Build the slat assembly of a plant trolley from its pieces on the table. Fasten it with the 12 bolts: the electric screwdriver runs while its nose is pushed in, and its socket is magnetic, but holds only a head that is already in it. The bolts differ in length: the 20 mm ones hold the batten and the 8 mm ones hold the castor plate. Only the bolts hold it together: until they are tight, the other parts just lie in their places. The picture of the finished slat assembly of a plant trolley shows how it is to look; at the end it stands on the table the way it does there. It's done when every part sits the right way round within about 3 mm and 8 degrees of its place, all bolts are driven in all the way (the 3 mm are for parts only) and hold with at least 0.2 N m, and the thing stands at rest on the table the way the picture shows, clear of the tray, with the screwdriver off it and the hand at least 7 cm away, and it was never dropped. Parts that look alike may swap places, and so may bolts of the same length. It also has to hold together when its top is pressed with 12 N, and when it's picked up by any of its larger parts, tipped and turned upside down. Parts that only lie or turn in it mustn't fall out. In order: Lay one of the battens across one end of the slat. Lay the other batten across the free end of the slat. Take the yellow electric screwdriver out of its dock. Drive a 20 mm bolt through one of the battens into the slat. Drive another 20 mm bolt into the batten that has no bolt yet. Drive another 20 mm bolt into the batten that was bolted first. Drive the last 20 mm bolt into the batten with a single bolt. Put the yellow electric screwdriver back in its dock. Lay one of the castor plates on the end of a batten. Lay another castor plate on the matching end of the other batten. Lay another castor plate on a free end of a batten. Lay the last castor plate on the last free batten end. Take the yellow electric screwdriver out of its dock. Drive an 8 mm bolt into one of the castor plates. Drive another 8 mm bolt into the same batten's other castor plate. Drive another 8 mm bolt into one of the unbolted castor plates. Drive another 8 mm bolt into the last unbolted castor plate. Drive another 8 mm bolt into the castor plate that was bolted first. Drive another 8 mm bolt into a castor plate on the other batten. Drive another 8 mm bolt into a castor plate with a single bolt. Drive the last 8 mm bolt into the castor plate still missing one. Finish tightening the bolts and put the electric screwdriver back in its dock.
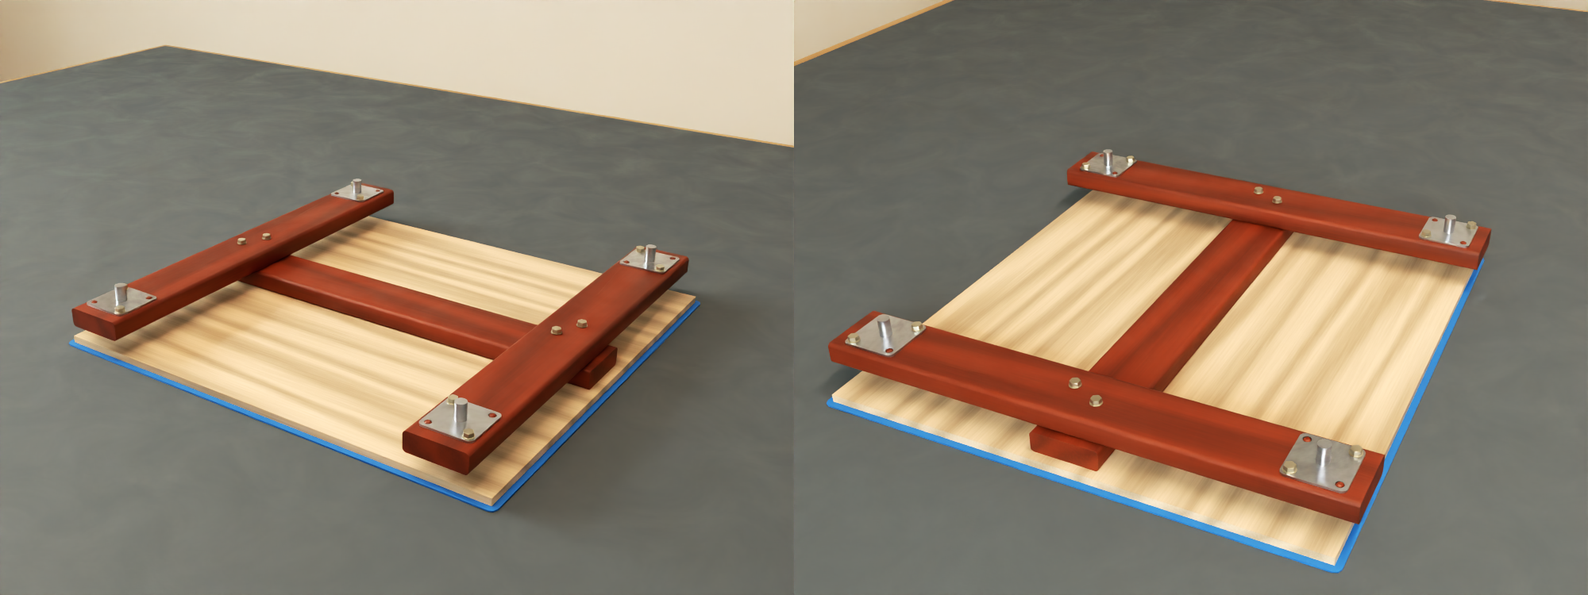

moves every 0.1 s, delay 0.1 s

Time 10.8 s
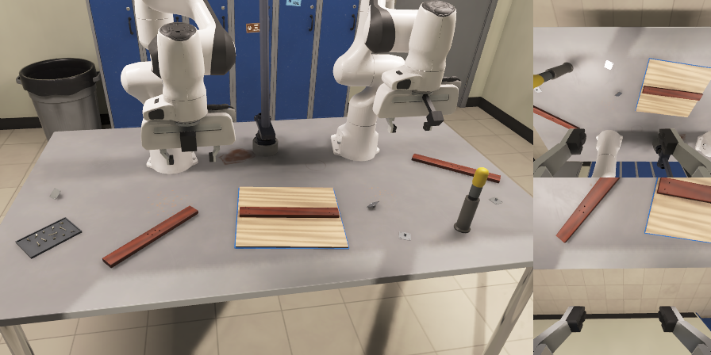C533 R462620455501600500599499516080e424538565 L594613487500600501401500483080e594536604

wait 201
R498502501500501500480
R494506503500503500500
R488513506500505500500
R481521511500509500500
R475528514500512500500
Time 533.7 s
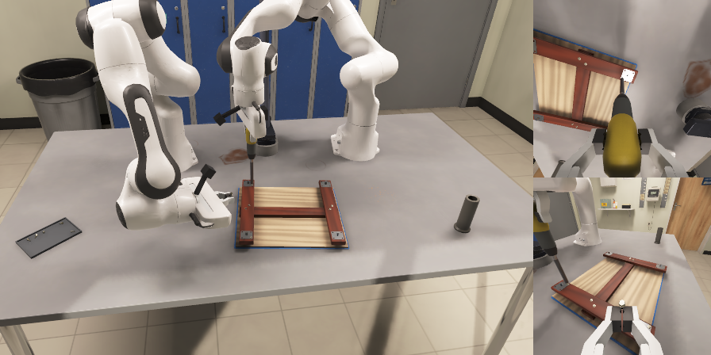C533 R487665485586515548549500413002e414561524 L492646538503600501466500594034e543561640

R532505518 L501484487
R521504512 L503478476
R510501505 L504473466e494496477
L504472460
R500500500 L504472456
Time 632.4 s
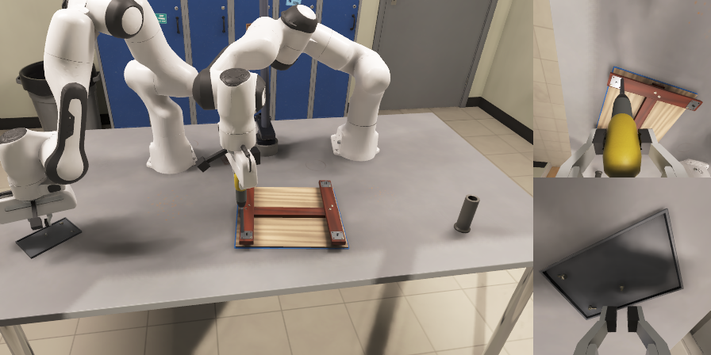C533 R346694482500600499410499457012e398555534 L488650479503600501466500594034e522586593

hold
hold
hold
hold
hold
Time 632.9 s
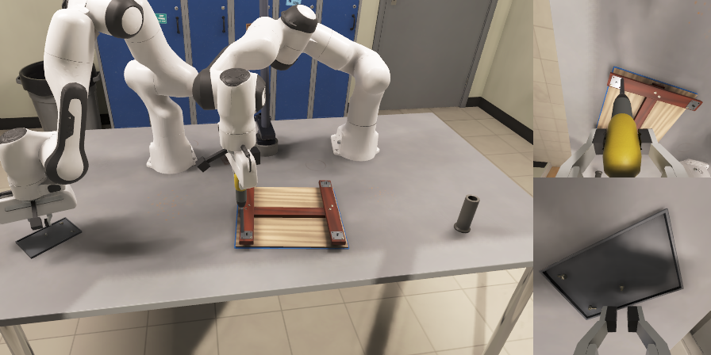C533 R346694482500600499410499457012e398555534 L488650479503600501466500594034e522586593

hold
hold
hold
hold
hold
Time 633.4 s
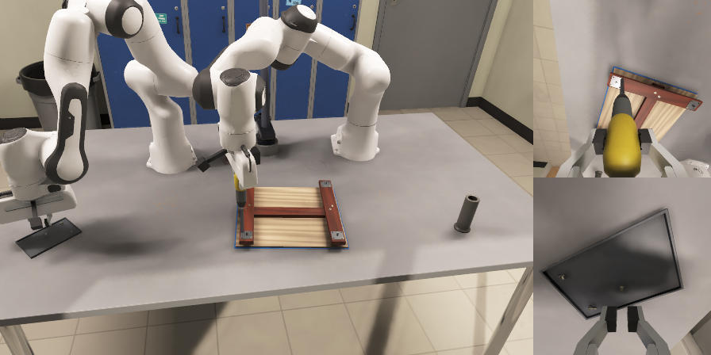C533 R346694482500600499410499457012e398555534 L488650479503600501466500594034e522586593

hold
hold
hold
hold
hold
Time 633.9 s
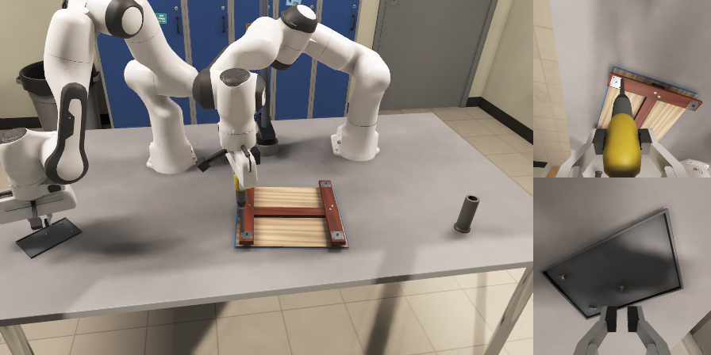C533 R346694482500600499410499457012e398555534 L488650479503600501466500594034e522586593

hold
hold
hold
hold
hold
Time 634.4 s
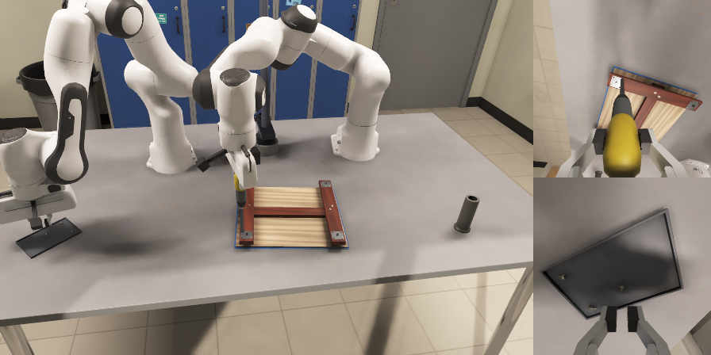C533 R346694482500600499410499457012e398555534 L488650479503600501466500594034e522586593

hold
hold
hold
hold
hold
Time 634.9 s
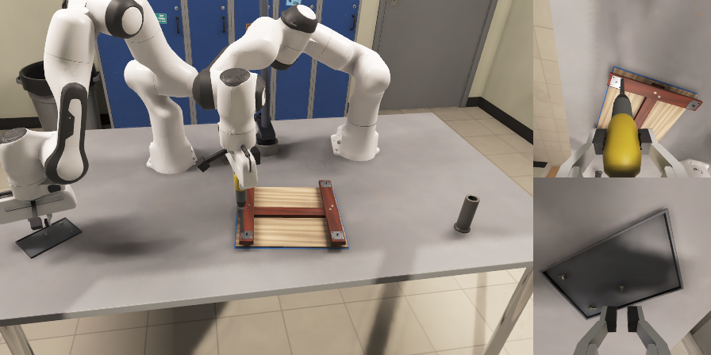C533 R346694482500600499410499457012e398555534 L488650479503600501466500594034e522586593

hold
hold
hold
hold
hold
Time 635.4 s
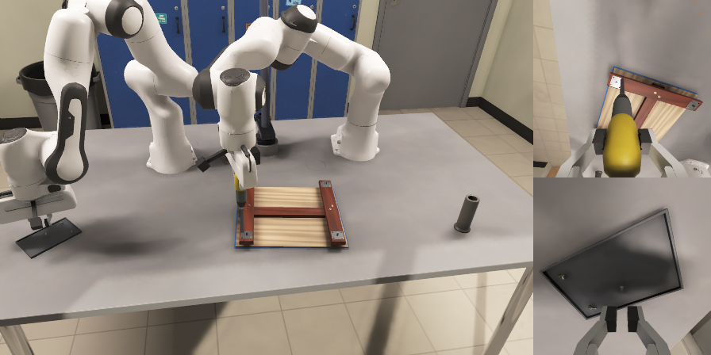C533 R346694482500600499410499457012e398555534 L488650479503600501466500594034e522586593

hold
hold
hold
hold
hold
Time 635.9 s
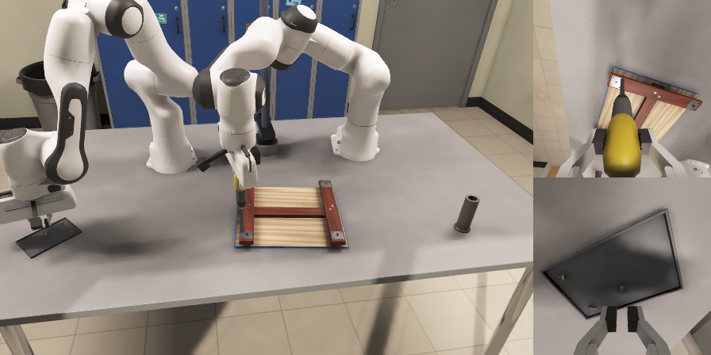C533 R346694482500600499410499457012e398555534 L488650479503600501466500594034e522586593

hold
hold
hold
hold
hold
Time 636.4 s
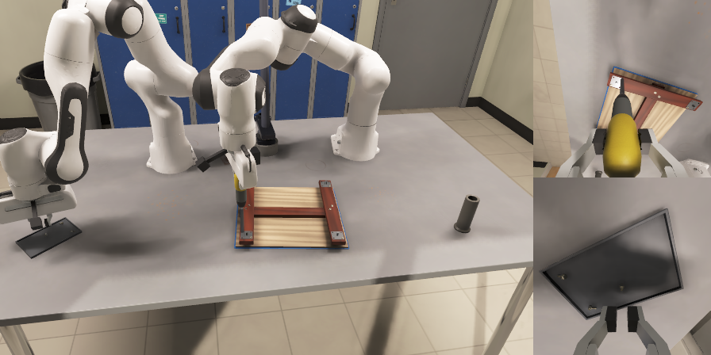C533 R346694482500600499410499457012e398555534 L488650479503600501466500594034e522586593

hold
hold
hold
hold
hold
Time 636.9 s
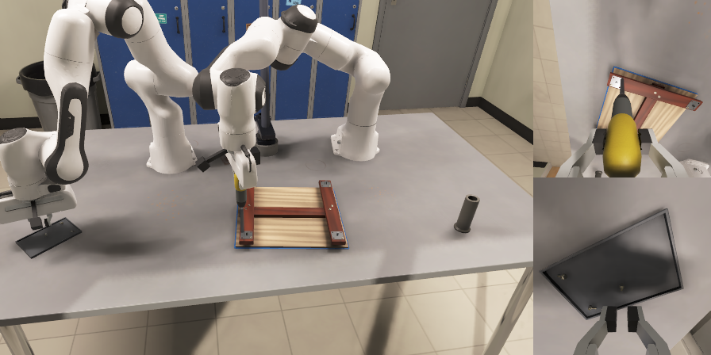C533 R346694482500600499410499457012e398555534 L488650479503600501466500594034e522586593

hold
hold
hold
hold
hold
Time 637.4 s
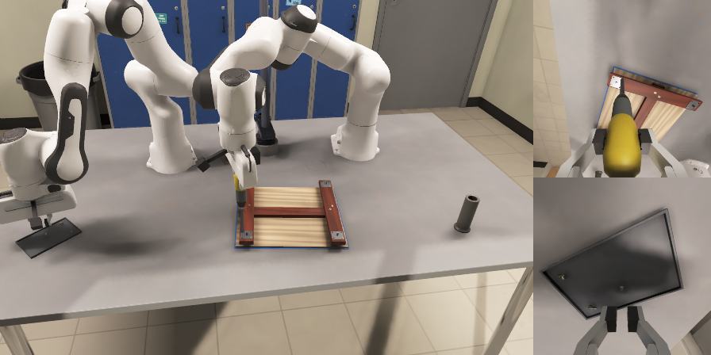C533 R346694482500600499410499457012e398555534 L488650479503600501466500594034e522586593

hold
hold
hold
hold
hold
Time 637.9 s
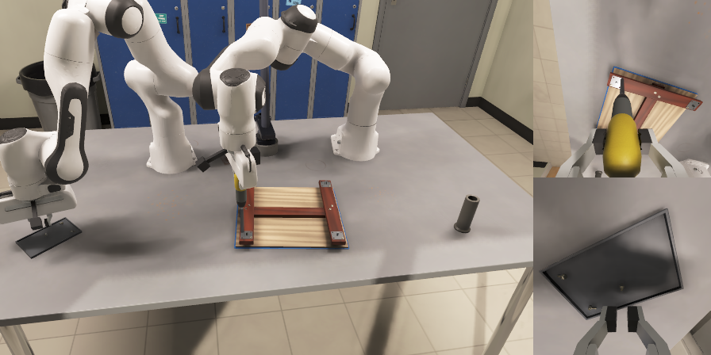C533 R346694482500600499410499457012e398555534 L488650479503600501466500594034e522586593

hold
hold
hold
hold
hold
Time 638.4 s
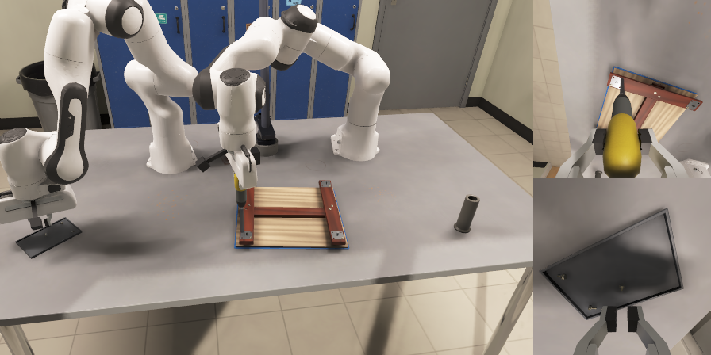C533 R346694482500600499410499457012e398555534 L488650479503600501466500594034e522586593

R500501500500501500503
R501504500500502500500 L500501500
R501507500500503500500 L500499500
R501509500500503500495 L500498500e499503500
R500509499 L500497500
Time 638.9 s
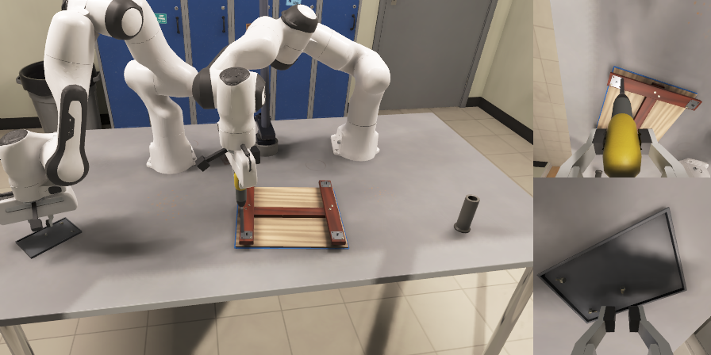C533 R346695482500600499409499459015e398556533 L488649479503600501466500594034e523586593

R500508499500501500500 L499496500
R500506500 L500494500
R500504500 L501489500
R501504500 L502484502
R500503500 L504474506
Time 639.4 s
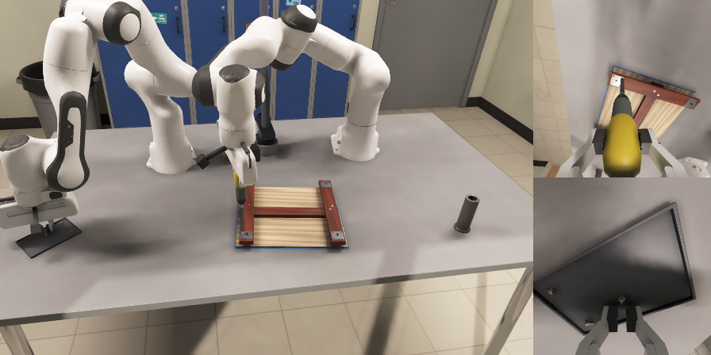C533 R346699482499600499408499461009e397559530 L488647479503600501466500594034e523586593

R500502500 L508465511e505484512
L512457515
R500501500 L515455518
L515454519e509479518
R500501500500500500491 L514459518501500499500
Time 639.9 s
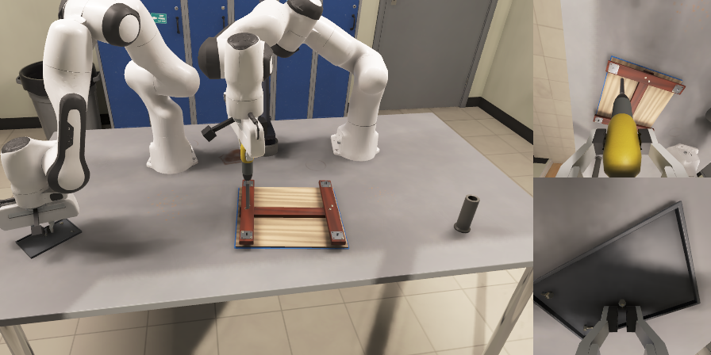C533 R346700482500600499408499461009e396559530 L493627486502600501466500594034e527574602

L510469513
L507480508
L503491504
hold
L500500500
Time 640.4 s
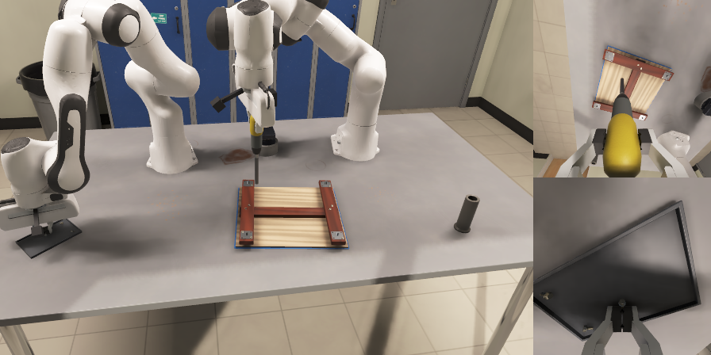C533 R346700482500600499408499461001e396559529 L497615491503600501466500594034e529570606

hold
hold
hold
hold
hold
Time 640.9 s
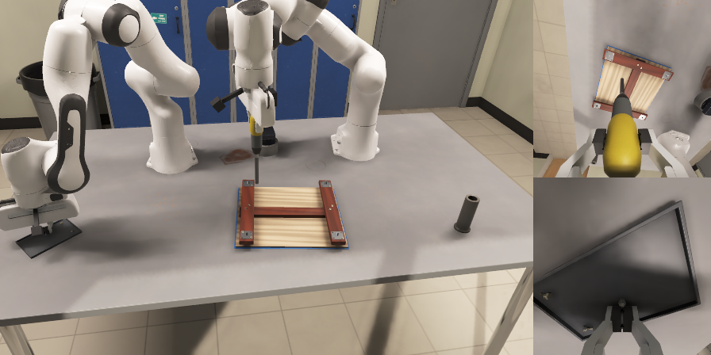C533 R346700482500600499408499461002e396559529 L497615491503600502466500594034e529570606

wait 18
R500499500
R500496500
R501491500
R505484499501498498500
R512480498502494496500
R522479496504489492500
R533482494505485487500
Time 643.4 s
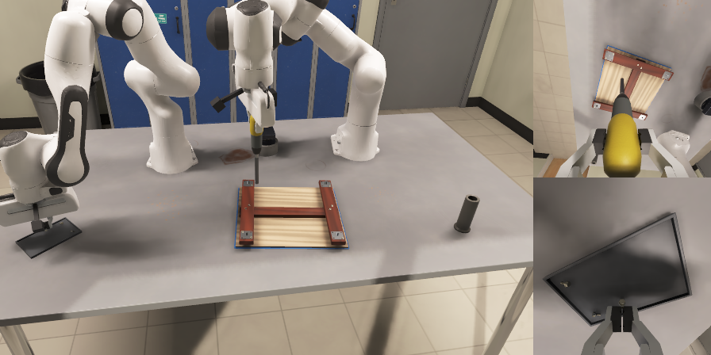C533 R350693481504600501411504456002e400554535 L497615491503600502466500594034e529570606

R542483491505481484500
R547484491505479481500
R550485491505479480500
R550485491503479479500
R549485490501479478500
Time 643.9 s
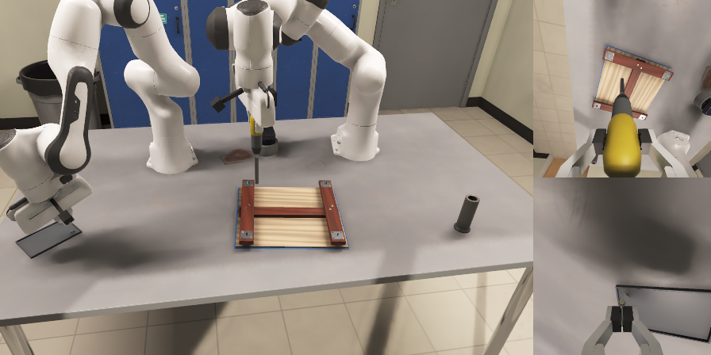C533 R373685477531594516438533429002e402551538 L497615491503600502466500594034e529570606

R549485491500480477500
R549485491500481476500
R549484490498483476500
R549484491497484475500
R549484492496484474500e493509491
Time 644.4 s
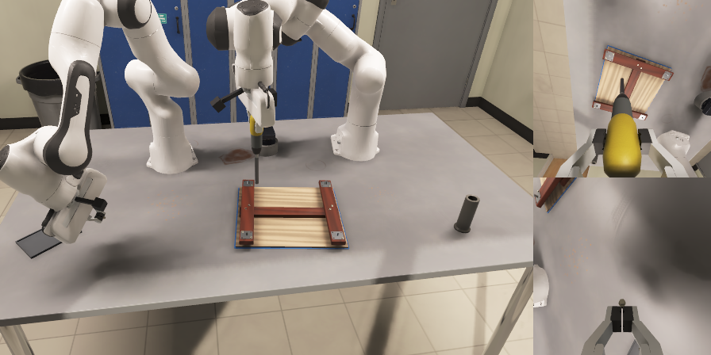C533 R399676473557576531484547413002e402553535 L497615491503600501466500594034e529570606

R549484491495485474500
R549484490494487473500
R550484490493488473500
R549485490493490472500
R549484489492491472500
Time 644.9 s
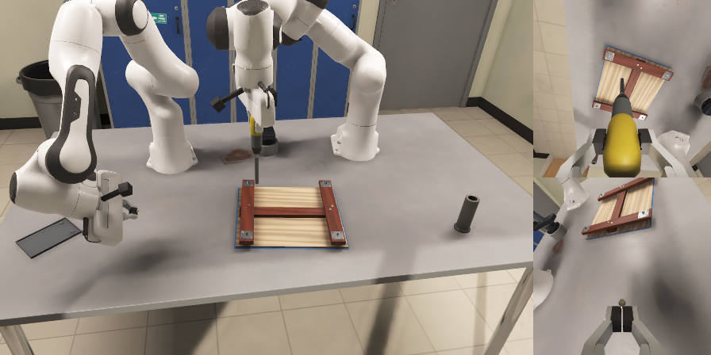C533 R425668469577549542528534410002e399559529 L497615491503600501466500594034e529570606

R547484490492493472500
R544484490492495474500
R538487492493496477500
R528491494495498483500
R517494496497499489500
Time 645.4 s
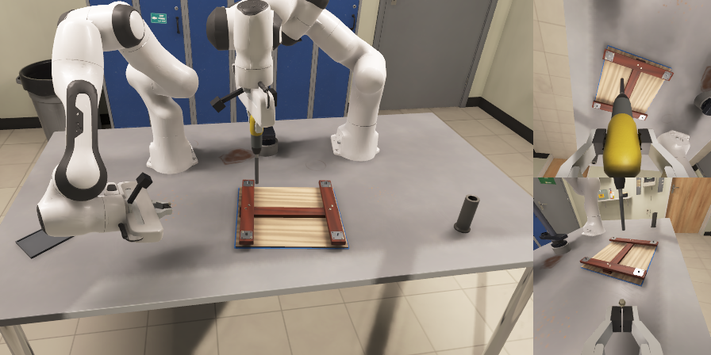C533 R447660464586518548548504412002e398566522 L497615491503600501466500594034e529570606

hold
R503499499
hold
hold
hold
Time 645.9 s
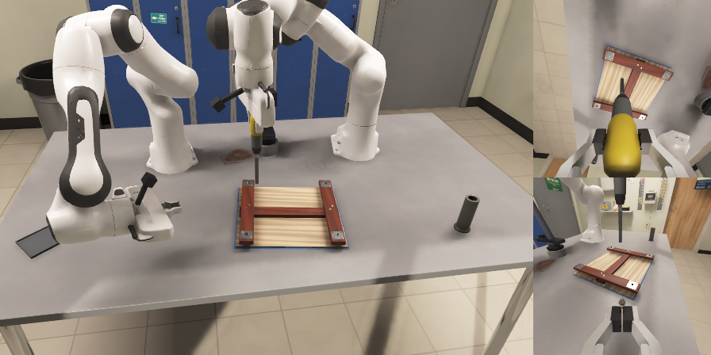C533 R450659464587513548548500413002e398567521 L497615491503600502466500594034e529570606

hold
R502501501
R507502504
R516502509
R526503514
R534505519
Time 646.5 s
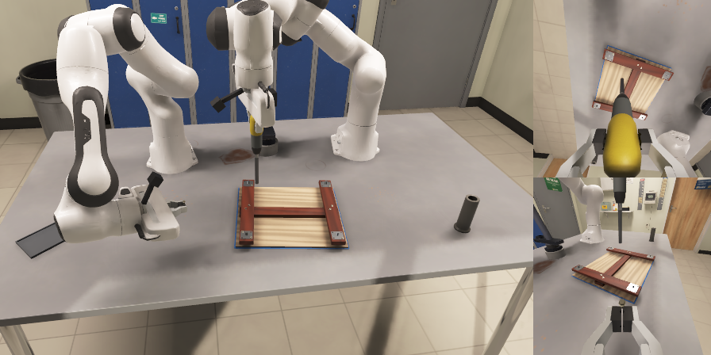C533 R457660467587513548548500413002e400566522 L497615491503600502466500594034e529570606

R538506522
R540506523
R541506524
R542506524
R542506524
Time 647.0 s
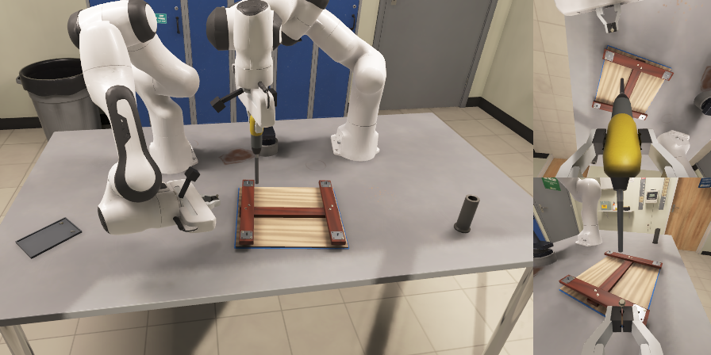C533 R478664480587513548548500413002e408562524 L497615491503600502466500594034e529570606

R541507523
R538507521
R532506517
R522504512
R512502507
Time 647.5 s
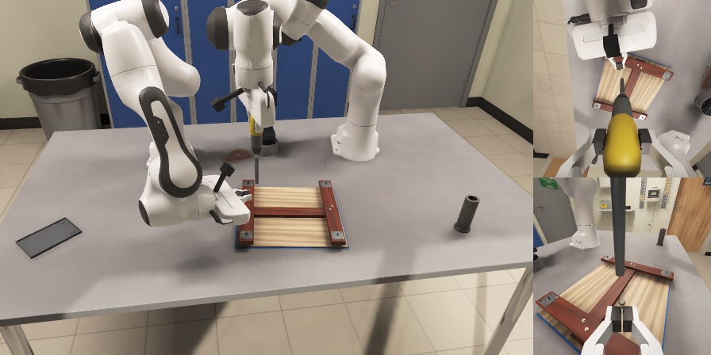C533 R496667490587513548548500413002e415562523 L497615491503600502466500594034e529570606

R505500503
hold
hold
R500500500
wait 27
L498501499
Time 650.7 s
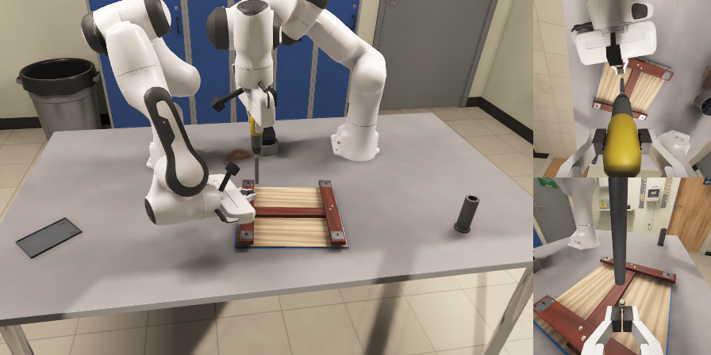C533 R497667491587514548548500412002e415561523 L497615491503600502466500594034e529570606

L496503497
L495505497
L496505497
L497505498
L499505499
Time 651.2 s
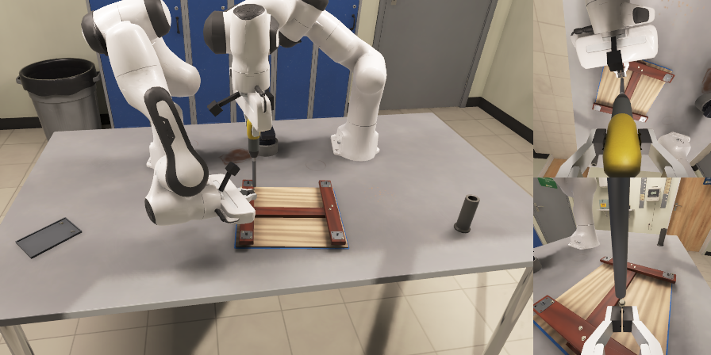C533 R497667491587514548548500412002e415561523 L495618490503600502466500594034e528571604

L500504500
L500504500
L500504500
L500506500
R500498500 L500508500e496506502
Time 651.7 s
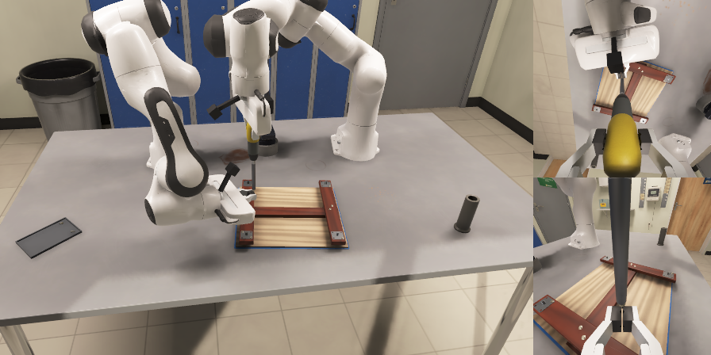C533 R497667491587514548548500412002e415562523 L495620490503600502466499594034e528571604

L500509501
L500508501
L501507501
hold
hold
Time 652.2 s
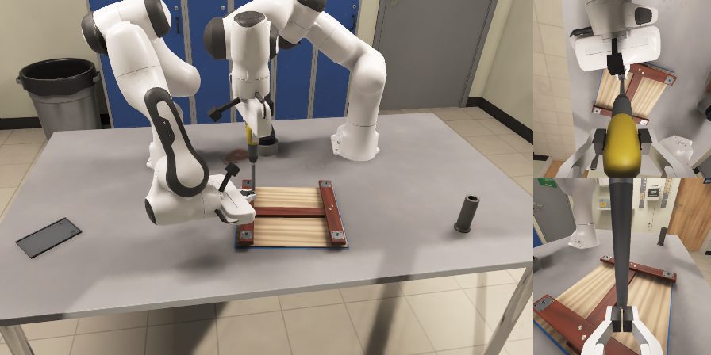C533 R497668491587514548548500412002e415562523 L495621490502600501466500594034e527573605

L501503501
L501500501
L500500501
hold
hold
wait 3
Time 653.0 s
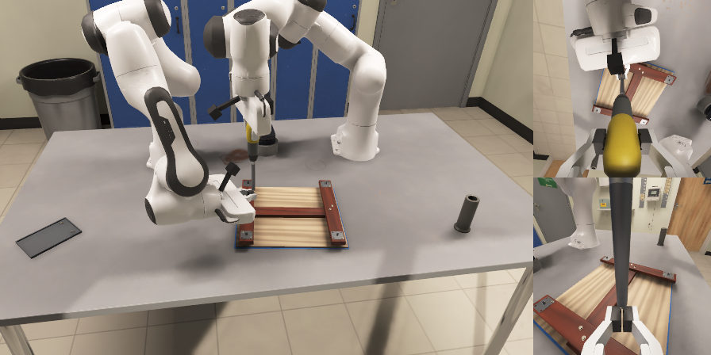C533 R497667491587514548548500412002e415561523 L495620490502600501466500594034e528572605

hold
L501501500
L501499500
L501496501
L502494502
L503491502
L504490501
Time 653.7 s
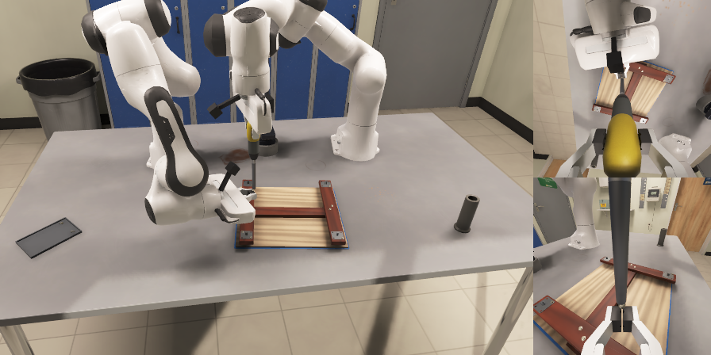C533 R497667490587514548548500412002e415561524 L496618490503600501466500594034e528571605

L502493501
hold
hold
hold
hold
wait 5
